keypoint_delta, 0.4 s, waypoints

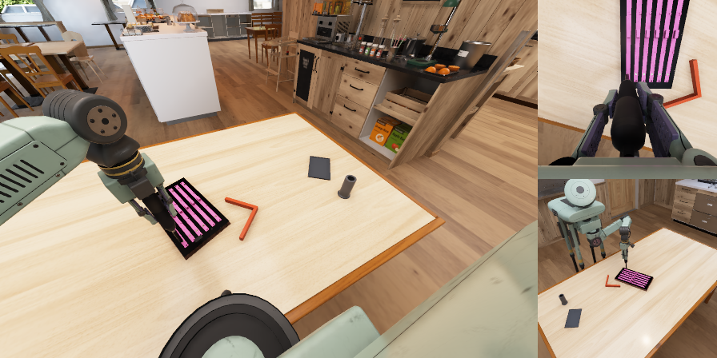R -267 368 252, -1 100 1, 68 0 74, 31. Base. Head -26 45. Camera 551, 0 71 71, 100 0 0

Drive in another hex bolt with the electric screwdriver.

R501501501520500522480500478 B500500500
